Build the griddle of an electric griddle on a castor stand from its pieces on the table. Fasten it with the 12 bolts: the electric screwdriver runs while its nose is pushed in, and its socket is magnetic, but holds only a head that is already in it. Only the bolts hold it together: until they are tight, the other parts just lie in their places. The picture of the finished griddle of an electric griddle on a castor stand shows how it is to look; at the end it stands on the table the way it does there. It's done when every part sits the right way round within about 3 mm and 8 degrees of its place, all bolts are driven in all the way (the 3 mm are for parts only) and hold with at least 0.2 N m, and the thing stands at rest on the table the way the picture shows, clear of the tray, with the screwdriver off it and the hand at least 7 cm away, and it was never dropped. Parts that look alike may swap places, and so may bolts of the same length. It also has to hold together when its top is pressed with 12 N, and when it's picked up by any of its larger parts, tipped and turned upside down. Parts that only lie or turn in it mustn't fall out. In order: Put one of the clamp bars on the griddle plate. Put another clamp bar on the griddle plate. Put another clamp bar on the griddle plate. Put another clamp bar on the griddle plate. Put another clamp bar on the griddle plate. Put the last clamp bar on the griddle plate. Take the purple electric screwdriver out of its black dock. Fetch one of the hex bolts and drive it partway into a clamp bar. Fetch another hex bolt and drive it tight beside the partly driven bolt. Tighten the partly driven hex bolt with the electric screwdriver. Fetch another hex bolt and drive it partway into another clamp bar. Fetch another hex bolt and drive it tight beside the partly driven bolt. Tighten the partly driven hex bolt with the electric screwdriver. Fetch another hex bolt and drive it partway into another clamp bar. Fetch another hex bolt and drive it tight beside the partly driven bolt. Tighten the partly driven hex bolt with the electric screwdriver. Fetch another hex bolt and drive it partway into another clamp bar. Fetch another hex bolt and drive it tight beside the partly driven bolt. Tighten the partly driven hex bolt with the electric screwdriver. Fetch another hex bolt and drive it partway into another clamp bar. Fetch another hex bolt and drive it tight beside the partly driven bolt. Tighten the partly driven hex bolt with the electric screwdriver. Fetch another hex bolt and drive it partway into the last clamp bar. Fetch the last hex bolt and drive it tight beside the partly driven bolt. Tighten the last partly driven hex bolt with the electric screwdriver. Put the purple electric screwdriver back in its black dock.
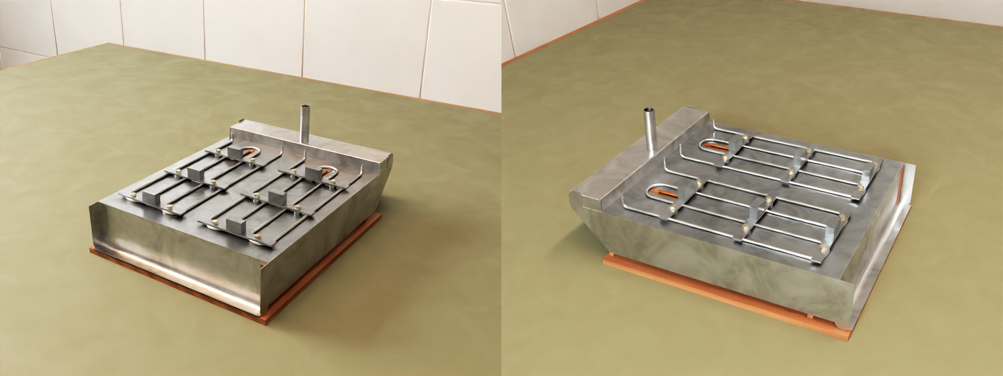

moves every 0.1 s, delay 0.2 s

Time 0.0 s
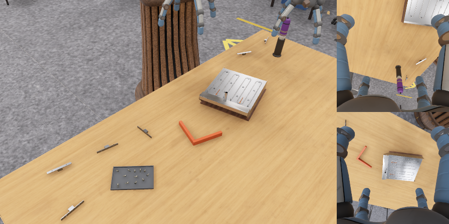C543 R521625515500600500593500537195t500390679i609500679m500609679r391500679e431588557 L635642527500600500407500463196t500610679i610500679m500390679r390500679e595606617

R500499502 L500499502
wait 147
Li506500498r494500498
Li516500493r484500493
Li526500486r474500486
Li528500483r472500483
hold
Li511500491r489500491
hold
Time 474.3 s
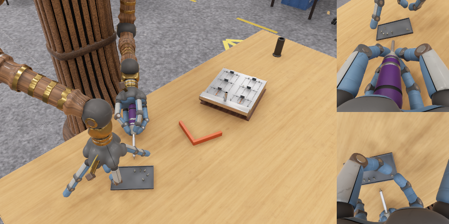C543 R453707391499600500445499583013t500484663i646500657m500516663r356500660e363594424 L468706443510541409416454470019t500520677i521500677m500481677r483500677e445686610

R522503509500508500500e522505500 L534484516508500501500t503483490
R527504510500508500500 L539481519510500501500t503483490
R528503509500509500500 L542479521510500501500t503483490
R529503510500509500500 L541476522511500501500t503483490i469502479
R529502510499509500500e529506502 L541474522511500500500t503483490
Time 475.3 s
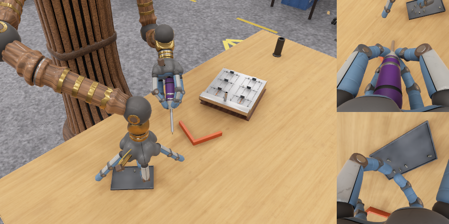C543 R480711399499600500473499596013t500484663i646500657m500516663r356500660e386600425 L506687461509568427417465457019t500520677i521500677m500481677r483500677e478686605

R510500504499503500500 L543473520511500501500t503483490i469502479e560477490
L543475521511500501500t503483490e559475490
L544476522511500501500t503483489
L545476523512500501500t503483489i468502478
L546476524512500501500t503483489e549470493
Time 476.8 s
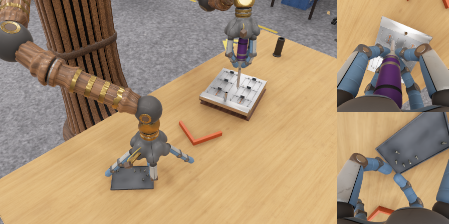C543 R487712401499600500480500598013t500484663i646500657m500516663r356500660e393601426 L575663495505597478417492444019t500520677i521500677m500481677r483500677e551641602

R499499501 L535510520509500501500t503483489
L530512517508500501500t503483489
L522513511506500500500t503483489
L513513507t503483489m502525483
L506508503501500499500t503483490e501498497
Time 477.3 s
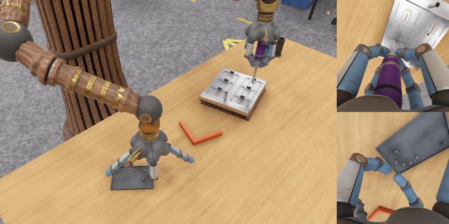C543 R487712401499600500480500598013t500484663i646500657m500516663r356500660e393601426 L595669505503600495418499443019t500520677i521500677m500481677r483500677e561625606

L501503502t503483489
L499499500t503483489
Lt503483489
L499498500t503483489
Lt503483489
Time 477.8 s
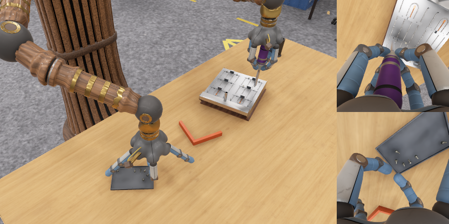C543 R487712401499600500480500598013t500484663i646500657m500516663r356500660e393601426 L598673506503600497418501443019t500520677i521500677m500481677r483500677e562624606

Lt503483489
Lt503483490
Lt503483490
Lt503483489
Lt503483489
Lt503483489
L499499501t503483489
L499501499t503483490
L499502498t503483490
L498503498t503483489
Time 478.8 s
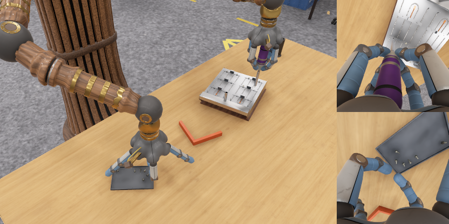C543 R487712401499600500480500598013t500484663i646500657m500516663r356500660e393601426 L598674506504600497418501443019t500520677i521500677m500481677r483500677e562624606

L498502499t503483489
L499501500t503483489
L500500500t503483489
L499500501t503483490
Lt503483490
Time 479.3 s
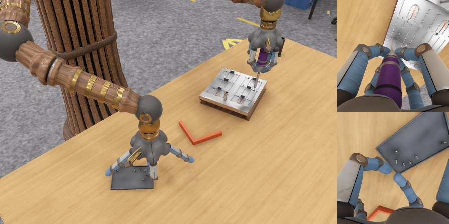C543 R487712401499600500480500598013t500484663i646500657m500516663r356500660e393601426 L598676505504600497418501443019t500520677i521500677m500481677r483500677e561625605

L498499501t503483489
Lt503483489
Lt503483489
L498500500t503483489
L499500499t503483490
Lt503483490
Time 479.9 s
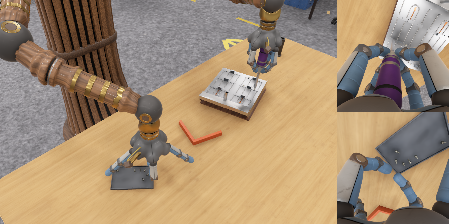C543 R487712401499600500480500598013t500484663i646500657m500516663r356500660e393601426 L598676505504600497418501443019t500520677i521500677m500481677r483500677e561626605

L501499501t503483490
L500498502t503483489
Lt503483490
L498498502t503483489
Lt503483489
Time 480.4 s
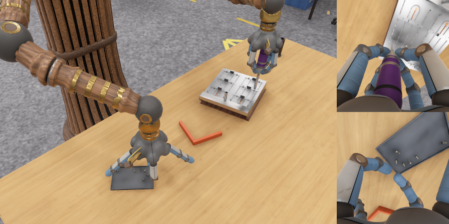C543 R487712401499600500480500598013t500484663i646500657m500516663r356500660e393601426 L598677505503600497418501443019t500520677i521500677m500481677r483500678e561626604

L499498500t503483489
Lt503483490
Lt503483490i469502479
Lt503483490
Lt503483489
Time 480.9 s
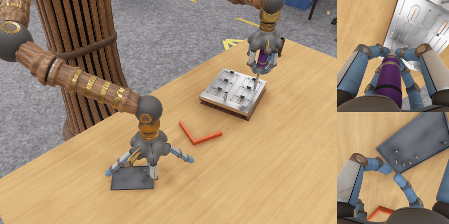C543 R487712401499600500480500598013t500484663i646500657m500516663r356500660e393601426 L598677505504600497418501443019t500520677i521500677m500481677r483500678e561626605

Lt503483489
Lt503483489
Lt503483489
Lt503483489
Lt503483490
L499499501t503483490
L499500501t503483490
Lt503483489
L498499501t503483489
Lt503483489
L498499500t503483490
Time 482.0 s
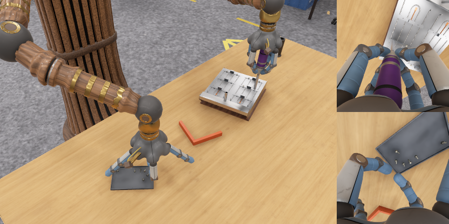C543 R487712401499600500480500598013t500484663i646500657m500516663r356500660e393601426 L598677505504600497418501443019t500520677i521500677m500481677r483500677e561626605

Lt503483490
L499499500t503483490
L501499500t503483489
L501499501t503483490
L500499503t503483490
L499499503t503483490
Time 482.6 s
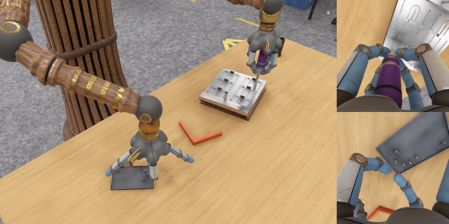C543 R487712401499600500480500598013t500484663i646500657m500516663r356500660e393601426 L598677505504600497418501443019t500520677i521500677m500482677r483500678e561626604

L497499501t503483489i469501479
L497499499t503483489
L499500498t503483490i470501480r520499488
L500500499t503483490i469501479
L501500501t503483490i468501478
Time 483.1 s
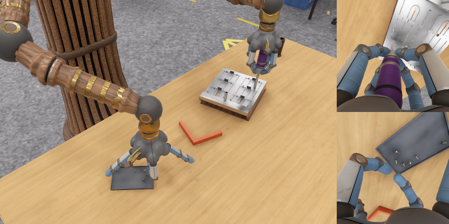C543 R487712401499600500480500598013t500484663i646500657m500516663r356500660e393601426 L598677505504600496418501443019t500520677i521500677m500481677r483500677e560627605

L500500502t503483490
L499501503t503483490
L498502502t503483489i469502479
L498503501t503483490
L499503500t503483490
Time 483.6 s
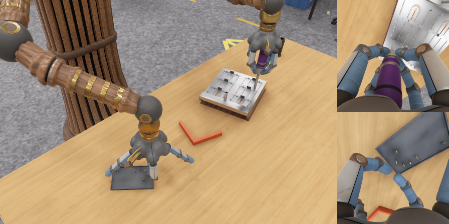C543 R487712401499600500480500598013t500484663i646500657m500516663r356500660e393601426 L598678505503600497418501443019t500520677i521500677m500482676r483501677e561626604

L499503500t503483490e501497496
L500503500t503483490
L500503501t503483490
Lt503483490m503525484
Lt503483490
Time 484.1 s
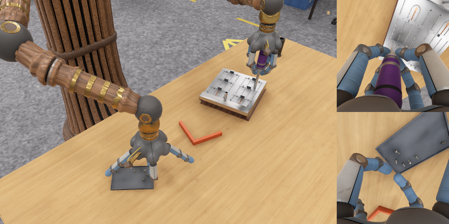C543 R487712401499600500480500598013t500484663i646500657m500516663r356500660e394601426 L598678505504600497418501443019t500520677i521500677m500482676r483501677e561626605

Lt503483490
Lt503483490
Lt503483490
Lt503483490
Lt503483490
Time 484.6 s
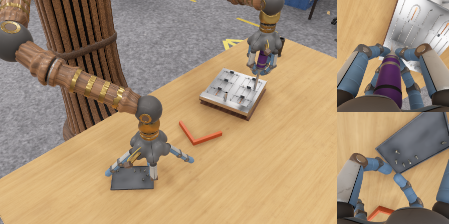C543 R487712401499600500480500598013t500484663i646500657m500516663r356500660e394601427 L598678505503600497418501443019t500520677i521500677m500482676r483501677e561626605

Lt503483490
L499503501t503483490
Lt503483490
Lt503483490
L498503500t503483490
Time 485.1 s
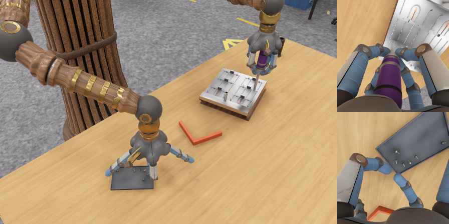C543 R487712401499600500480500598013t500484663i646500657m500516663r356500660e394601426 L598679505503600497418501443019t500520677i521500677m500482676r483501677e561626605

Lt503483490
Lt503483490
Lt503483490
Lt503483490
Lt503483490
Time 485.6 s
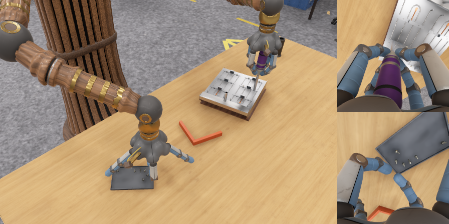C543 R487712401499600500480500598013t500484663i646500657m500516663r356500660e394601426 L598679505504600497418501443019t500520677i521500677m500482677r483500677e561626605

Lt503483490
L499502501t503483490
L499503501t503483490
Lt503483490
Lt503483490r520498488
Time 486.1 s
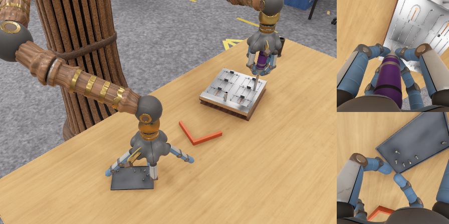C543 R487712401499600500480500598013t500484663i646500657m500516663r356500660e394601426 L598679505504600497418501443019t500520677i521500677m500482677r483501677e561626605

Lt503483490
Lt503483490
Lt503483490
Lt503483490
Lt503483490i468505478m507524484r520494488
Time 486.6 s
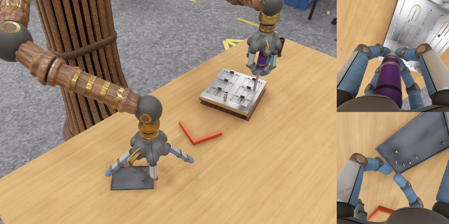C543 R487712401499600500480500598013t500484663i646500657m500516663r356500660e393601426 L598679505504600497418501443019t500520677i521500677m500482677r483500677e560627605

Lt503483489i468507478m509524484
Lt503483490i471505481m506524484
Lt503483489
Lt503483489i470504480
Lt503483490
